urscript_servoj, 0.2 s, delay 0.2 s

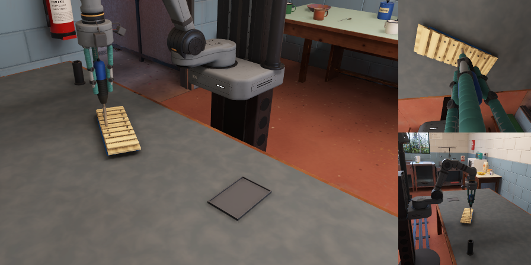R joints 3 4 13 102 -22 77 -71, 538 -49 171, 0 0 -100, 67 -74 0, 35. Torso joints 641. Base. Camera 1081 915 612, -62 -61 -49, -71 71 1
servoj([0.0518, 0.0751, 0.2187, 1.7762, -0.3805, 1.3515, -1.2470])
rq_move(186)
set_torso([0.641])
set_base([0.000, 0.000, 0.0000])

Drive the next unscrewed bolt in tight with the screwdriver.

servoj([0.0722, 0.0693, 0.1955, 1.7160, -0.4155, 1.4512, -1.2836])
rq_move(215)
